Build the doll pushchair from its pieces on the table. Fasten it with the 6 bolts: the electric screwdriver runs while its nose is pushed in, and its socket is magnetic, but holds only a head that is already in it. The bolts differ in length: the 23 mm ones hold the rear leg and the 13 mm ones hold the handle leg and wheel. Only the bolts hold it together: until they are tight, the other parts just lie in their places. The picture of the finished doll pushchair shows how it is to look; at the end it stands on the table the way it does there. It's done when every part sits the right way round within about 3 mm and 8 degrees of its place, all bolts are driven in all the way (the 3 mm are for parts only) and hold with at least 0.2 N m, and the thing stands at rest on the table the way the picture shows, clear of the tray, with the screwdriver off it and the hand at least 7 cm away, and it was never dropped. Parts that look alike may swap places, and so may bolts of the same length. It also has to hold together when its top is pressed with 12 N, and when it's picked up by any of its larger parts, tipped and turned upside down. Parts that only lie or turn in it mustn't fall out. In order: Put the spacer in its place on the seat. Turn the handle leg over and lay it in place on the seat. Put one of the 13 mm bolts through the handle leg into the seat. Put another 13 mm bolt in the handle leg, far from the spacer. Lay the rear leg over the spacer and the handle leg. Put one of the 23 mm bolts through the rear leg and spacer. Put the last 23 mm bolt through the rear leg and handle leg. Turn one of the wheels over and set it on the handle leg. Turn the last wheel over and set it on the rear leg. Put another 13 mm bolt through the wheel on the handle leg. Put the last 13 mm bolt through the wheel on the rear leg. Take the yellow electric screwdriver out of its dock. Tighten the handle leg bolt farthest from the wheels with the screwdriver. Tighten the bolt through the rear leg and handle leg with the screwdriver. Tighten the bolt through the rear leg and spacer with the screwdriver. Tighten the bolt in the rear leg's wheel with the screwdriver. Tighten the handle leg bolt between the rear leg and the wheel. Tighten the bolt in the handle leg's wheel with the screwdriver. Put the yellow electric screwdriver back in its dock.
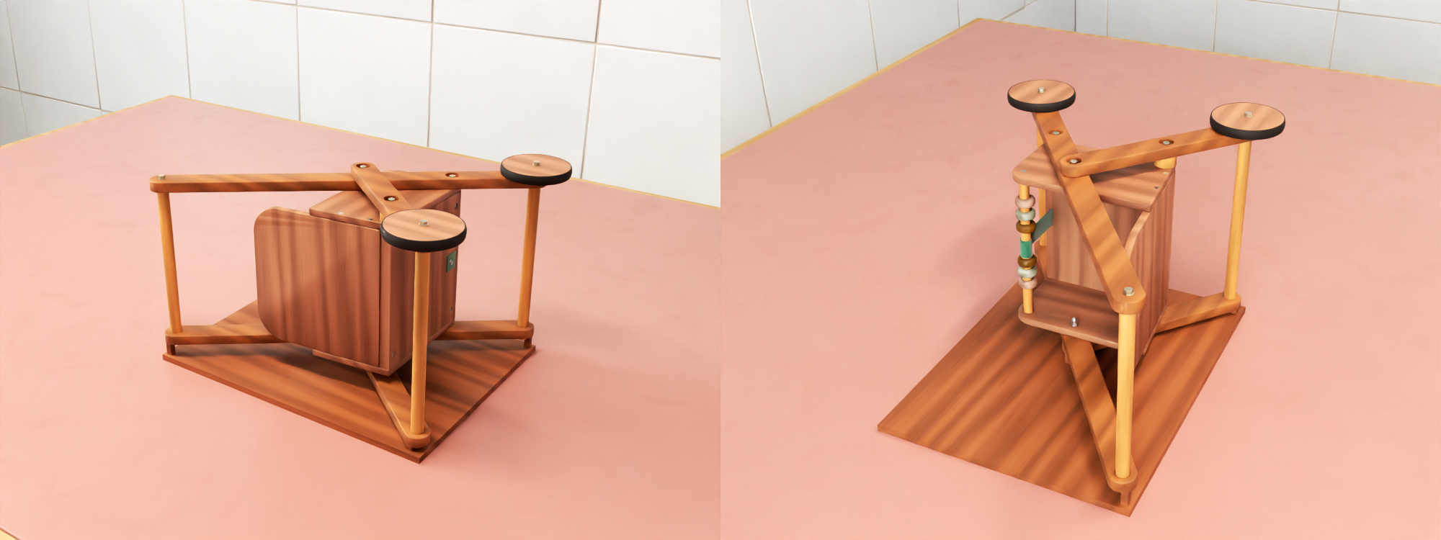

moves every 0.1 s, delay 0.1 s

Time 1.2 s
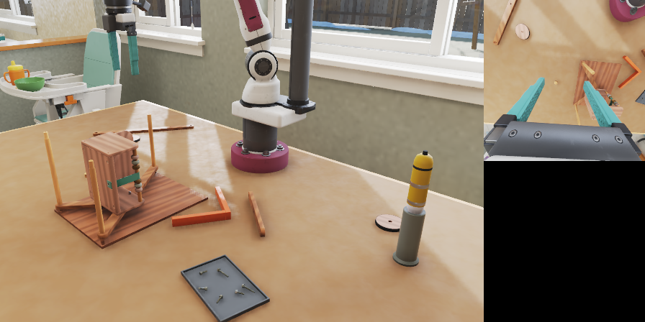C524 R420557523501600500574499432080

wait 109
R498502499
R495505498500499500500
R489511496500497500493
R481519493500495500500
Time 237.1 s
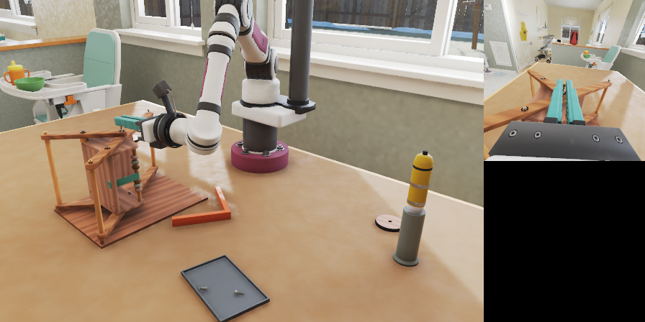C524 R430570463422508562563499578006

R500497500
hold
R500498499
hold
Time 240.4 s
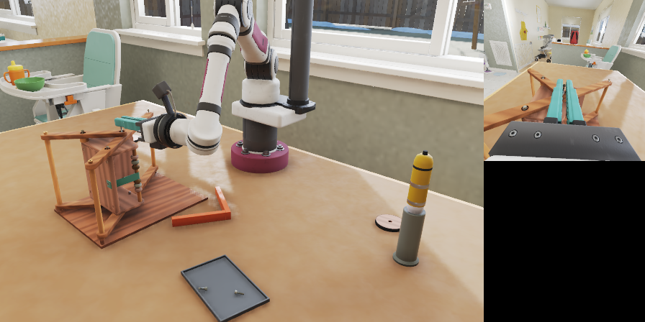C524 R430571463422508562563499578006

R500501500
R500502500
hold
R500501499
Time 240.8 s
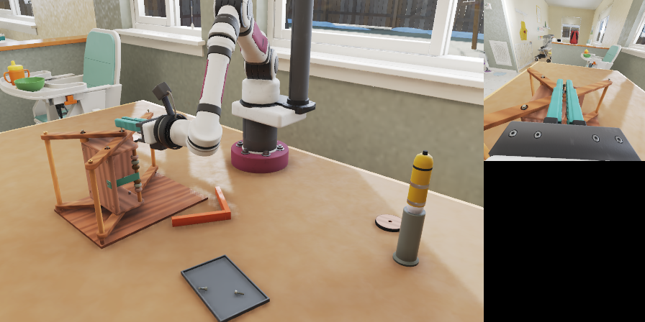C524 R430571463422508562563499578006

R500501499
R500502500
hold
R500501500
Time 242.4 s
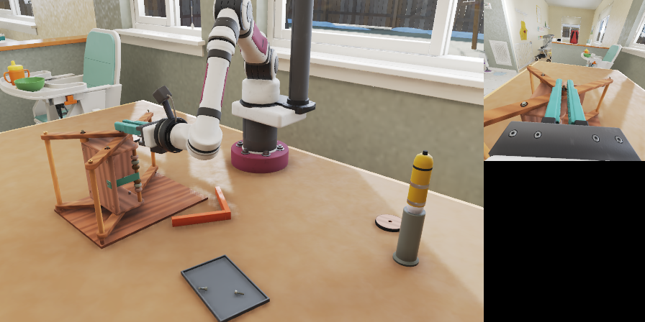C524 R430573463422508562563499578020

hold
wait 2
R501499500
R501496500
R502492499
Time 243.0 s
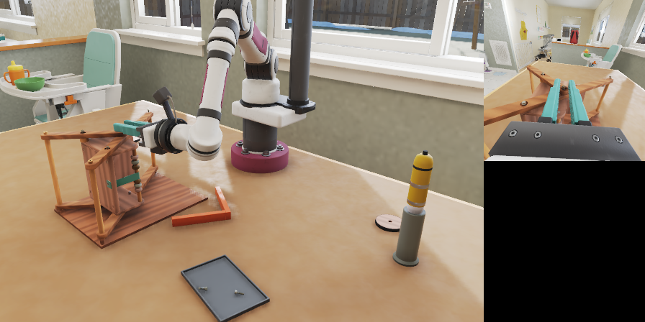C524 R430573463422508562563499578016

R503489499
R504488498
R504488497
R503490497
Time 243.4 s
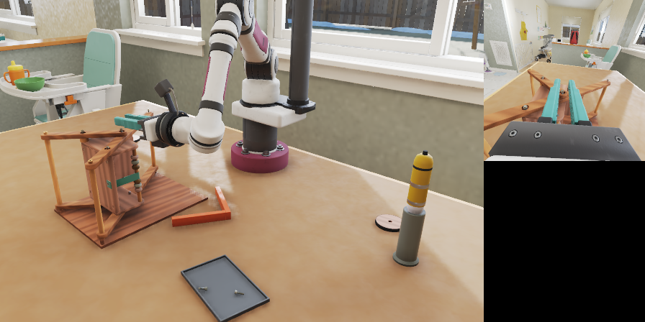C524 R432567462422508562562499578016

R503493498
hold
hold
hold
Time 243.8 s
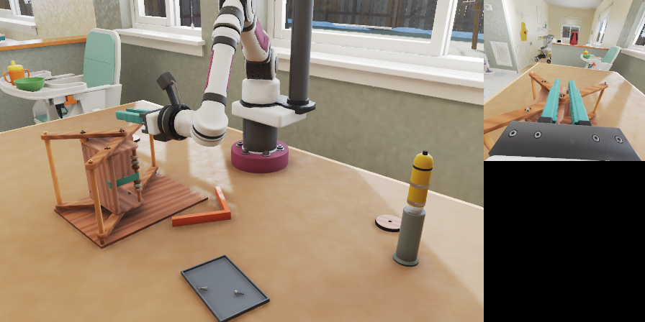C524 R433566462422508562563499578016

hold
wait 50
R501499500499501500500
R506499500497502499500
R513501500495504498505
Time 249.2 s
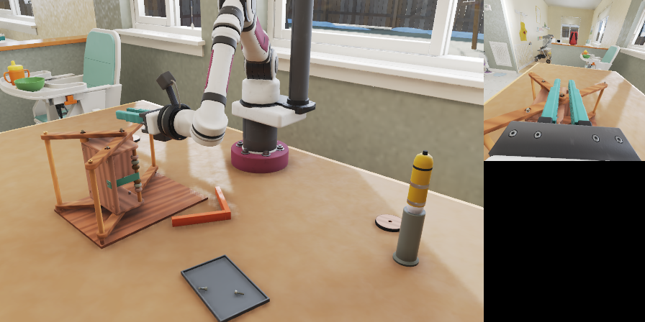C524 R434565462423510563564500577016

R522505500491508497500
R530511500487511497505
R538518500485513496500
R545523499485515495504
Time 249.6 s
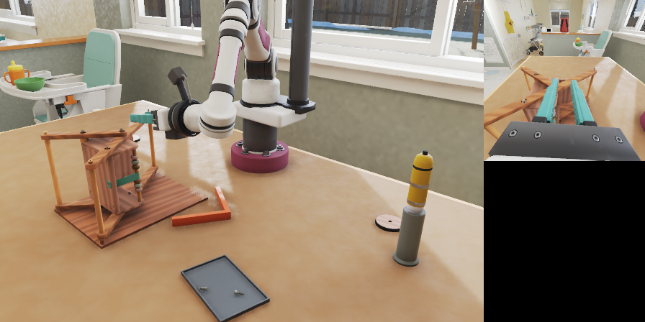C524 R446570462433524570574509567026

R549525498486516495500
R550526498487516495505
R550527497488516496500
R550527496489516496504
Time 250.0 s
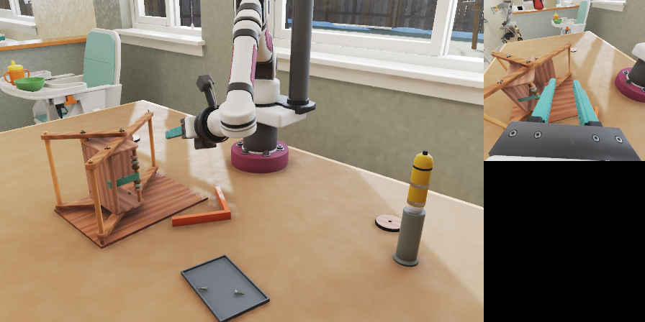C524 R467581461452542577587515547035

R549527497490516496500
R549527497491516496505
R549526494492516495500
R550524492493516495504
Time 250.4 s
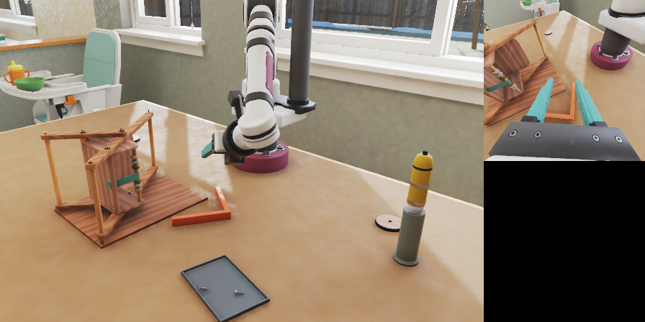C524 R490593459474555579597514522048

R549524493494517496500
R549523495495517496505
R550522496495517496500
R551520495496517496504
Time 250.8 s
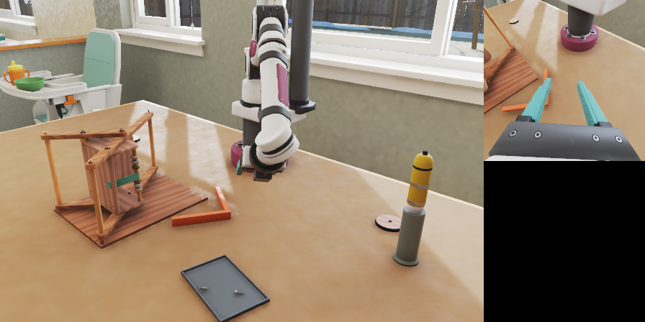C524 R508602457492560579599511502053

R553518492497517495500
R553516491498517495505
R551515491499517495500
R550513491499518495504
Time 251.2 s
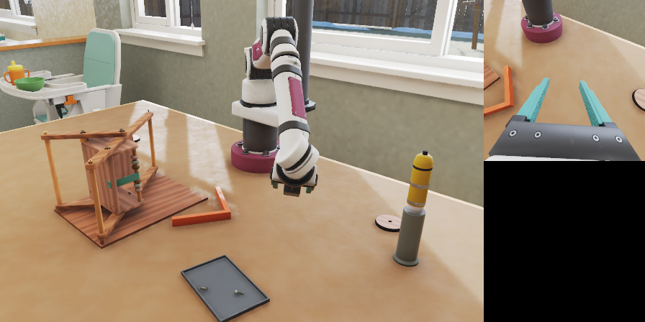C524 R531609454514562577598505478062

R551510490500518495500
R552508488502518495504
R554506488503518495500
R555505490503518495505
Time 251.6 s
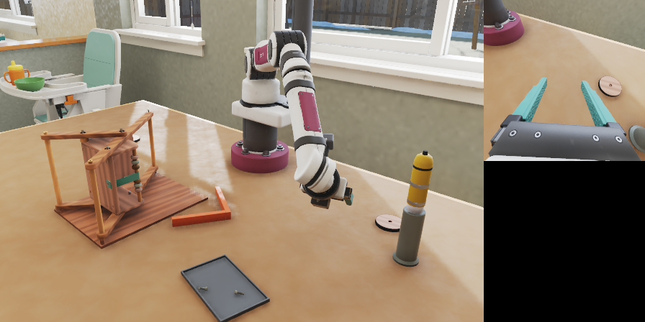C524 R553612450536558573590501456070

R555504490504518494500
R551503490505517494503
R542503491505514495500
R532504493504511496500
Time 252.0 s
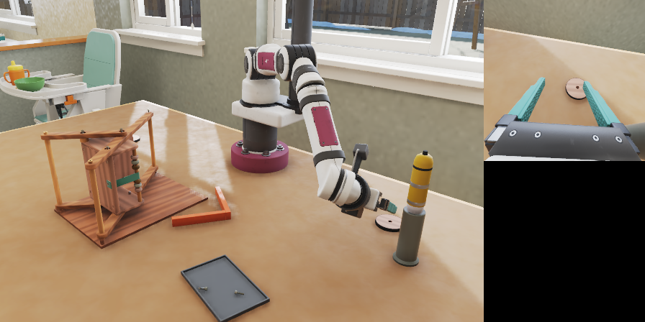C524 R574613447555550567578499437078

R520505495503508497500
R511505497502505498500
R505504499
hold
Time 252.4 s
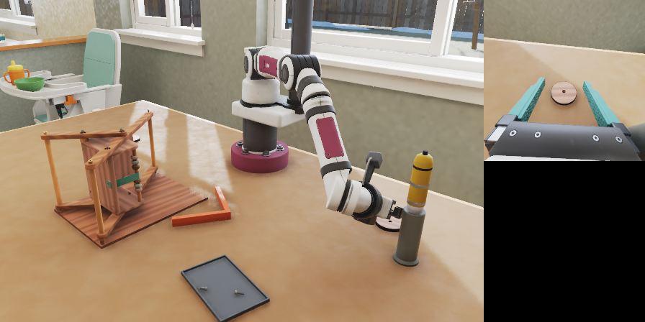C524 R580615445561546565573499432078

hold
hold
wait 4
R500503500
R500507500
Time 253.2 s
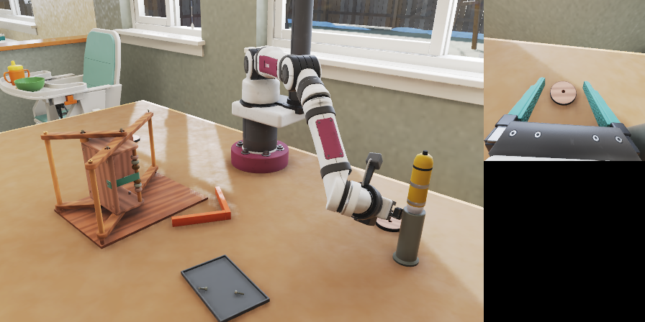C524 R580615445561546564573499432078

R499510501
R499511501
R499510500
R500509499
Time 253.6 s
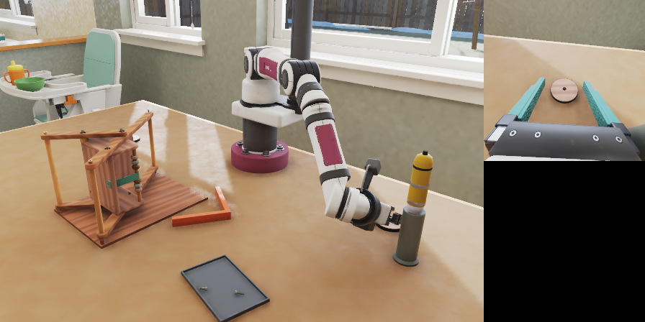C524 R579620446561546564573499432078

R500507499
R500506500
R500504500
R500503500
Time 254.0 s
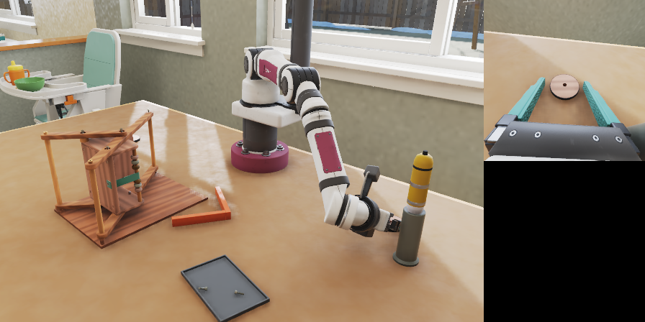C524 R579623446561546564573499432078

hold
hold
R500500500500501500497
hold
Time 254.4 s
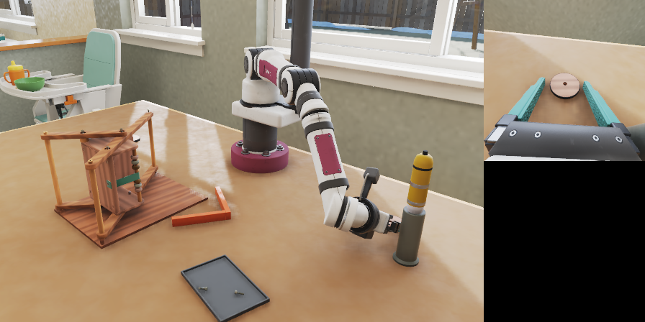C524 R579623446561546564573499431078

hold
R500500500500500500497
R500500500500500500497
R500500500500500500497
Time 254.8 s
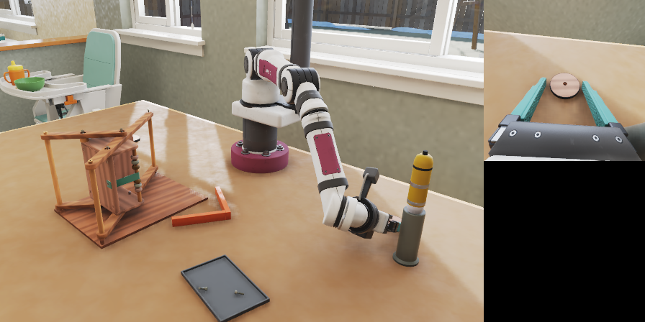C524 R579623446562546564572499431072

R500500500500500500497
R500500500500500500497
R500500500500500500497
R500500500500500500497
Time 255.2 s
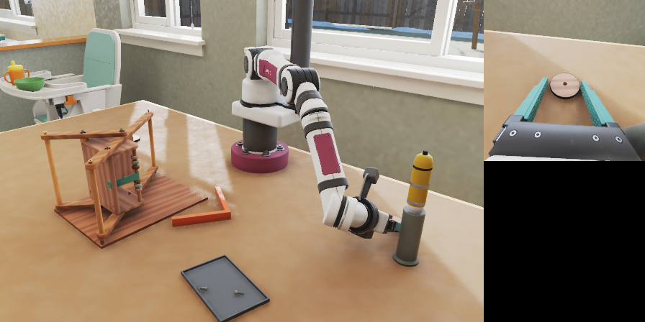C524 R579623446562546564572499431066

hold
R500500500500500500497
hold
R500500500500500500497
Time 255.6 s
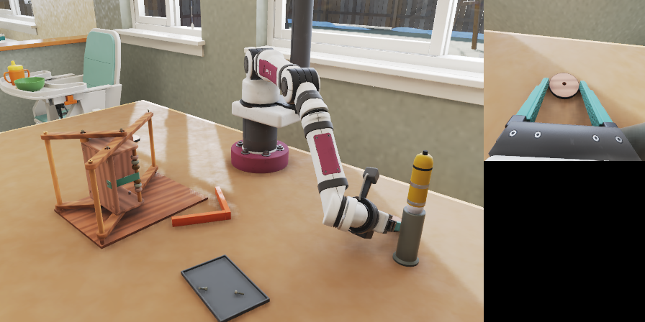C524 R579623446562546564572499431062

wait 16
R500499500
R500497500
R500494500
R501489500
R500485502500499501500
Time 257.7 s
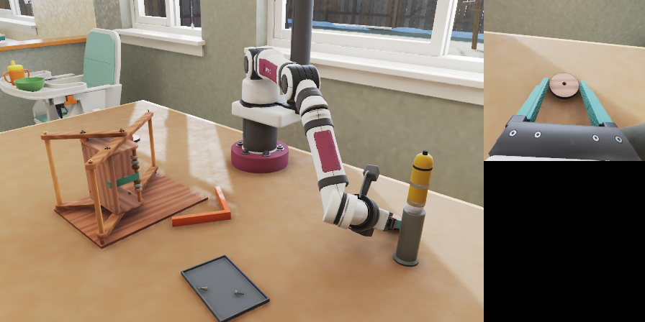C524 R580620446562546564572499431062

R498482505501499503500
R495481511503498507500
R491483521505497513500
R486487530506496518500
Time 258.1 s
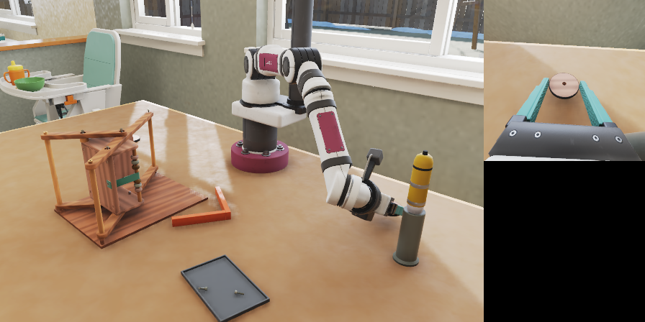C524 R578613450555551566573509432062

R479489537507495524500
R474490540507495529500
R470491539506495532500
R466492536504494534500
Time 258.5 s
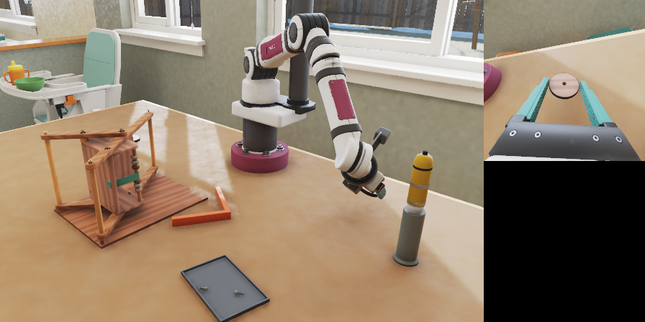C524 R565609468525563574564546439062

R461492531501494537500
R458492525497495539500
R457494514493495541500
R457497503489495541500
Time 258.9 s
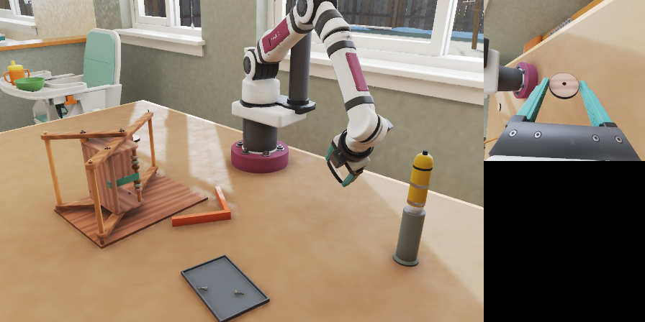C524 R548606476483571569534570437062

R460501490484495540500
R465504479479495538500
R474507468475495535500
R483509460473494532500
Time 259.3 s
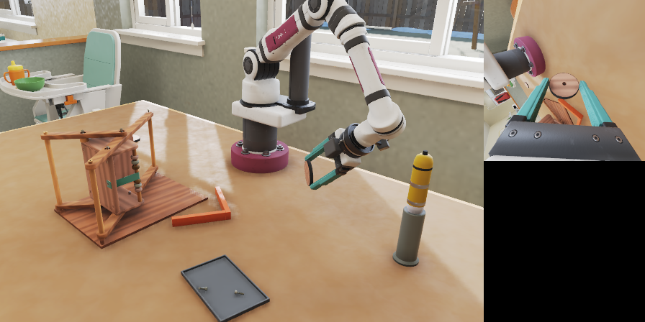C524 R536608468446570548506560420062

R493510455471493528500
R500510453470493523500
R506510453471493518500
R510510458474493513500
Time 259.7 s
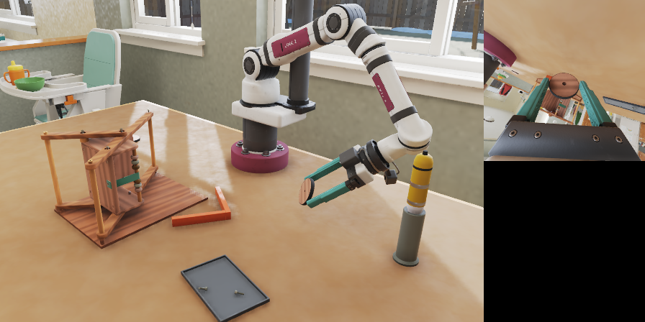C524 R535612449421560515499523403062

R511511467479493509500
R509512478485495505500
R507513488492497501500
R505514495497498498500
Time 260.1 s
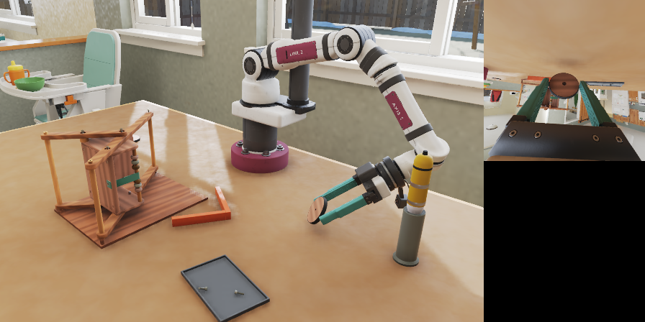C524 R539617439416554498504501400062

R505512498499499493500
R506510499500499488500
R506508499500500483500
R505507500501500479500
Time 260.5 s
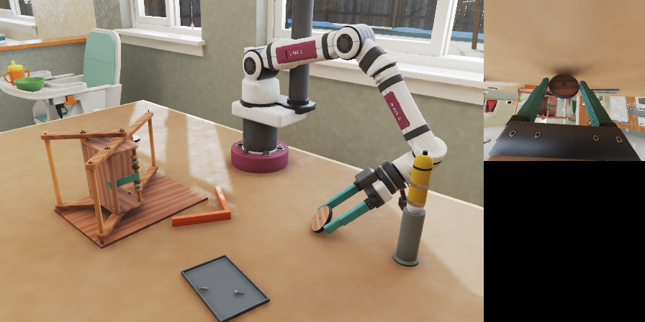C524 R541621439425566497505500400063

R504506500501500476500
R503506500501500475500
R503505501501501475500
R502504501501501475500
